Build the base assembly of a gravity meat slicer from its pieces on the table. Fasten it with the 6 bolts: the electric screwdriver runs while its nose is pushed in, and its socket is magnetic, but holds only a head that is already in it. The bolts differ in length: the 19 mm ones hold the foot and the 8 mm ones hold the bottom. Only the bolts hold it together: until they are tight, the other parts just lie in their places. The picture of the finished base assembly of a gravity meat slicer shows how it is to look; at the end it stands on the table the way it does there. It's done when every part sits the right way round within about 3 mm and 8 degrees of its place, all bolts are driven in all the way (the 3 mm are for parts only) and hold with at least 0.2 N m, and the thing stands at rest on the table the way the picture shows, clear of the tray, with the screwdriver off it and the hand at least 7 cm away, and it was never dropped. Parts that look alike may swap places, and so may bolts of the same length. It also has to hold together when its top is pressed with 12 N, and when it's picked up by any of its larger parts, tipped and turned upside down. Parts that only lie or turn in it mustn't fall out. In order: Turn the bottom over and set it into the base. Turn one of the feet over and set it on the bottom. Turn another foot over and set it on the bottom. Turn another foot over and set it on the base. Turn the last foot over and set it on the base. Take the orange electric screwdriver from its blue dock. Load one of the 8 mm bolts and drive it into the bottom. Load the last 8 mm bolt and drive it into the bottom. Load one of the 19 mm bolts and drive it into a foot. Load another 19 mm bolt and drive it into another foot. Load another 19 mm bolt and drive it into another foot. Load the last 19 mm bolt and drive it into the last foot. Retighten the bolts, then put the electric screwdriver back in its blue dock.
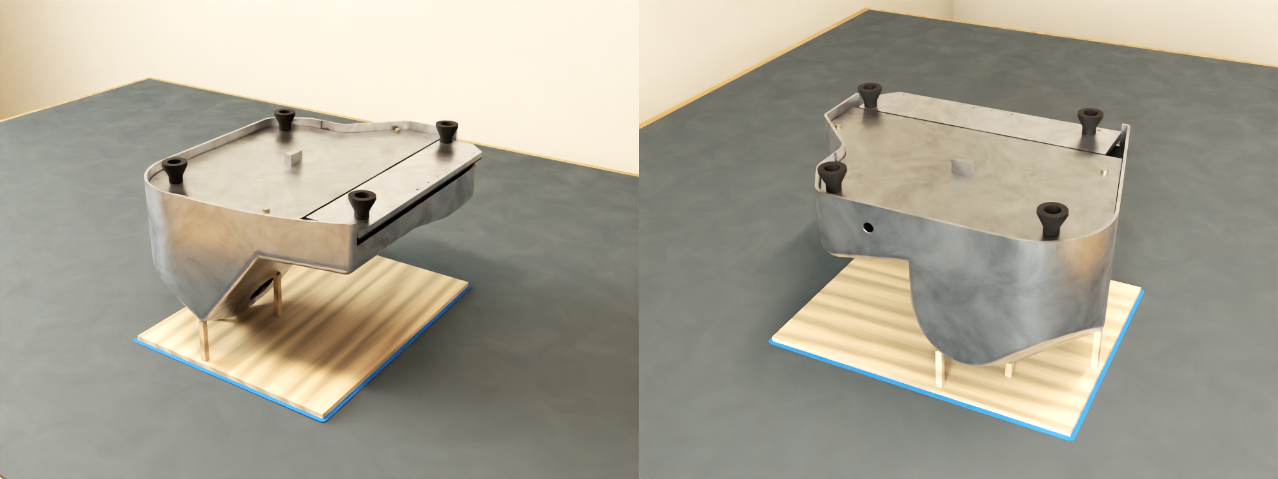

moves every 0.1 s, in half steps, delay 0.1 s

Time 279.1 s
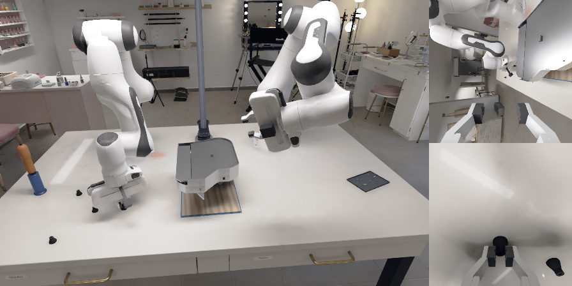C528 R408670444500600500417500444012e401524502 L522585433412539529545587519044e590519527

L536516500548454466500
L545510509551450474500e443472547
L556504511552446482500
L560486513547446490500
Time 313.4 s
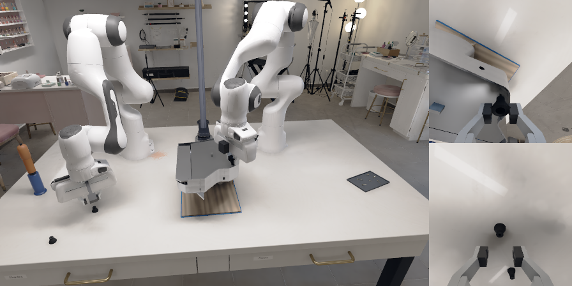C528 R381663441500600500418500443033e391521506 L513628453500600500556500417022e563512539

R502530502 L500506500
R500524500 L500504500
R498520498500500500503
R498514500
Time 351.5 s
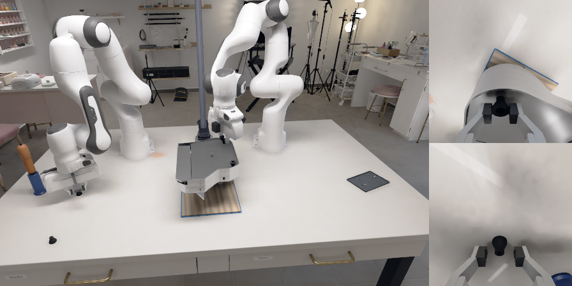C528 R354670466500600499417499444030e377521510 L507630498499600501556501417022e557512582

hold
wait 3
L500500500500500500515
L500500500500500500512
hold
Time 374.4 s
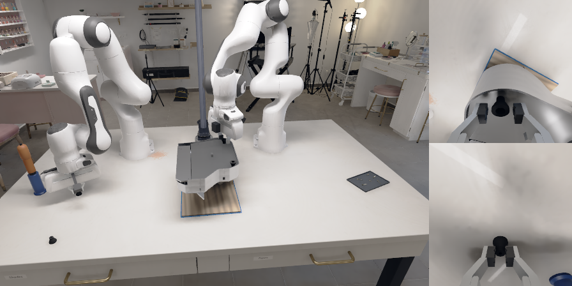C528 R355670466500600499417499444013e377521510 L507630498499600501556501417034e557512582

R500472500 L500472500
R504458498500500498500 L500460496499496506500
R512448499502502496500 L501454488499490512505
R530440496503504488500 L503458471501480528500e514504518
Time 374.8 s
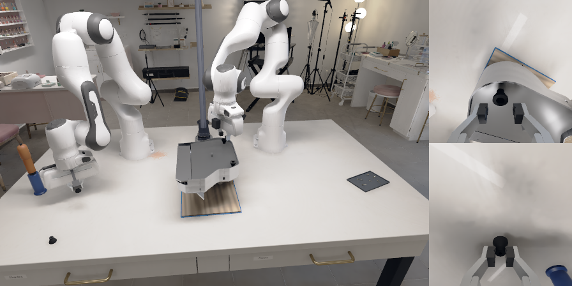C528 R355664466500600499417500444013e379517515 L507624497497600500556501417034e558513587

R550436494502506480500 L501464456503472542503
R566432492503508473500 L504470447504466552500
R573430491504510469500 L503470443509466555500
R577432491504510467500 L503468443513466557500
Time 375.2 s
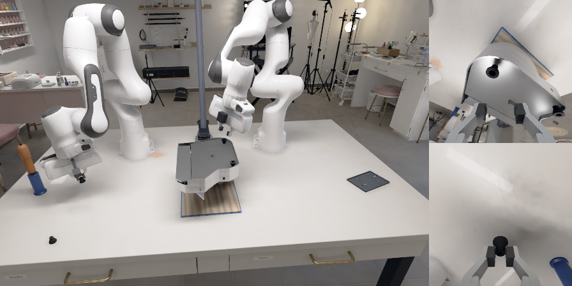C528 R366649465516599500415514449013e389510534 L507615488464593498569525432037e564512584

R581436490504508467500 L503466445515468557500
R587442489506508469500 L503466445519470556500
R594450491506508469500 L503466443521472558504
R596456490506508469500 L503466443525474557500
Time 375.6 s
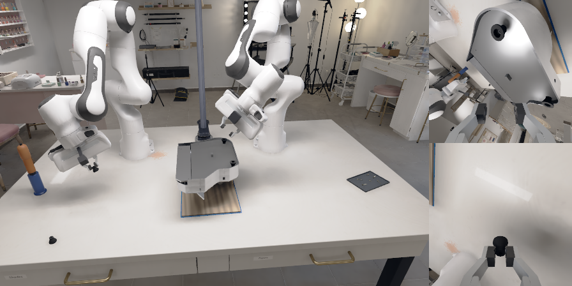C528 R384636463537593502417534456013e394508545 L508608475430571496564561454037e568509573

R595458488506508467500 L505464443527478557504
R597460488508508467500 L507464443529482559500
R597462488508508469500 L509466442531486559500
R599464488508508469500 L510466446531490557500
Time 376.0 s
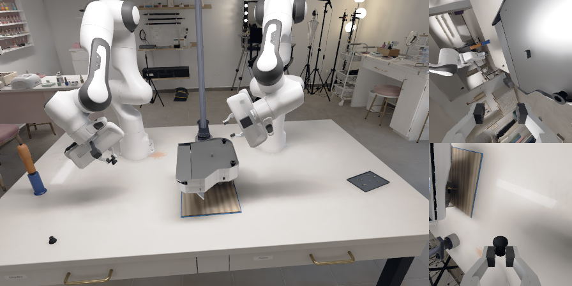C528 R405627461557582504424554463013e395508548 L509600463407536494536590478042e570508558

R599466488508508469500 L506466451529494553500
R597466486508508469500 L495474462523498542500
R595464486508508469500 L483482474518500528505
R595462486508506469500 L472490487508500515500
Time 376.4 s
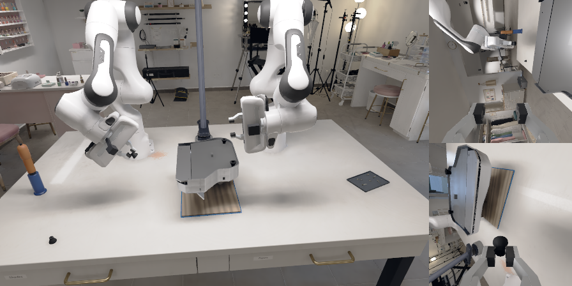C528 R423621459572570505434569470013e395508547 L510594454400506493507600496042e571510546

R595462486508506469500 L472498499503500506500
R593462487510506469500 L482500502500500502497
R593466489510506469500 L492500501
R595466486510504469500
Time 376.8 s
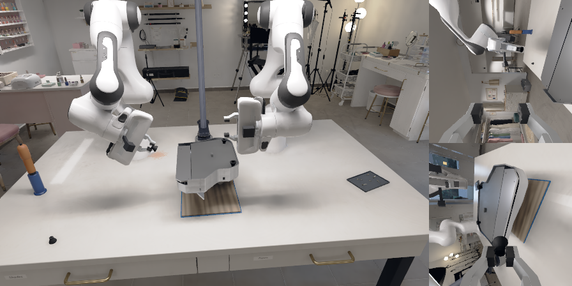C528 R446612456587549506453586480013e397509543 L505593452400499493499600499045e570511543

R597466488511504471500
R597462488511504471500
R597462488511504471500
R596464490512504468500
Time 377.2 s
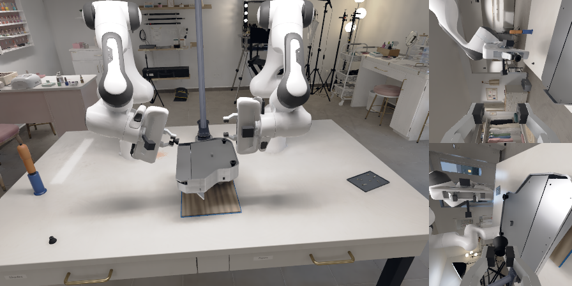C528 R464605454594532507469594487013e398509538 L505593452400499493499600499044e570511543

R596464490512504468500
R588466491511504472500
R575470491509502477500
R555478491506502483500
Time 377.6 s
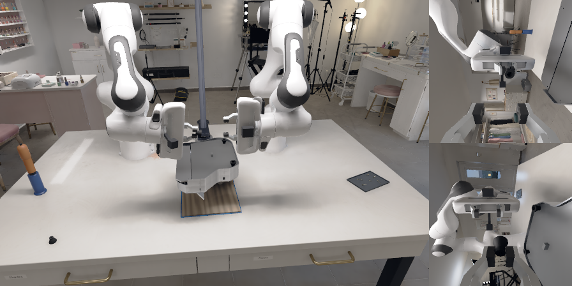C528 R486596452599508507492600496013e402511529 L505593452400499493500600499044e570511543

R536488496505502487500
R518494498
R506500499502500498500
hold
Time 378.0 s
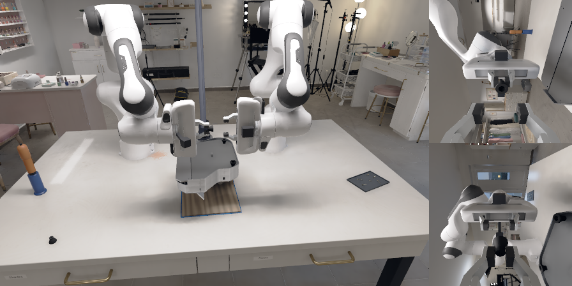C528 R493594452600501507499600499013e403512527 L505593452400499493500600499044e570511543

hold
hold
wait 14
L496500500500500500497
L484502500500500500507
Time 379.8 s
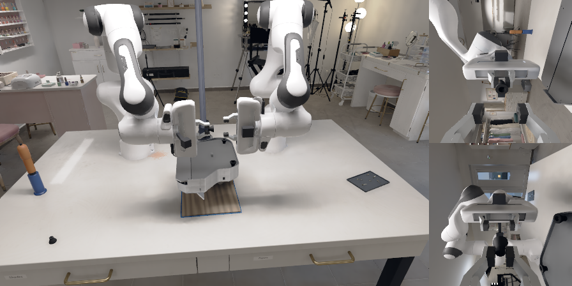C528 R493594452600501507499600499013e403512527 L505593452400499493499600499044e570511543

L471504497500500500504
L463504496
L465502496
L469502498
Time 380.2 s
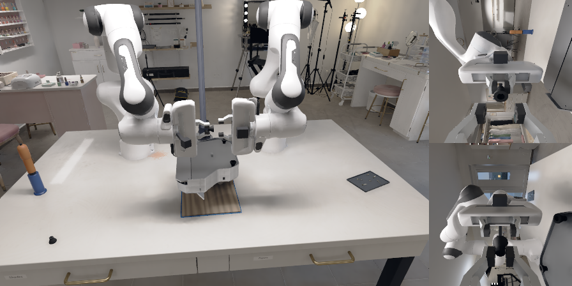C528 R493594452600501507499600499013e403512527 L498594452400499494499600499038e568511541

L478500499
L488500501
hold
hold
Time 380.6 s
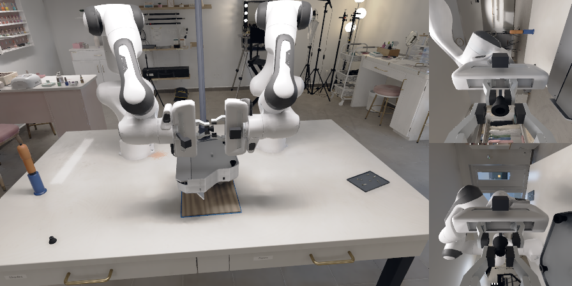C528 R493594452600501507499600499013e403512527 L494594452400499493499600499038e567512540

L500498500500500500462
hold
hold
hold
